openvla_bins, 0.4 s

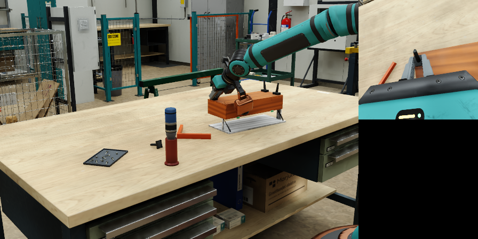R 147 -100 1755, -39 50 77, 84 -16 52, 19. Camera 505, -2 -96 -26

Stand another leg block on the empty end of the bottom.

128 128 128 128 126 127 77
